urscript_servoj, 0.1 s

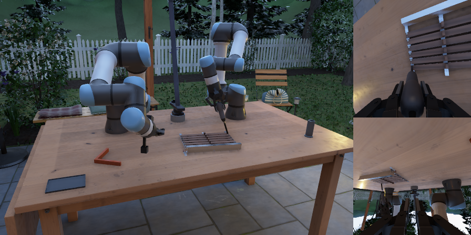R joints -11 40 65 48 74 10, 604 -320 178, -74 43 -52, -51 -86 0, 11. L joints 37 -7 123 113 108 18, 333 140 177, 14 29 -95, -32 -89 -32, 34. Camera 1639 -570 612, -90 31 -32, 32 95 1
servoj([-0.1922, 0.7046, 1.1276, 0.8331, 1.2906, 0.1780]) # right
rq_move(222) # right
servoj([0.6464, -0.1190, 2.1504, 1.9690, 1.8858, 0.3094]) # left
rq_move(153) # left

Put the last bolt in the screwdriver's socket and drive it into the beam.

rq_move(224) # right
servoj([0.6810, -0.0970, 2.1263, 1.9411, 1.9165, 0.3498]) # left
rq_move(182) # left
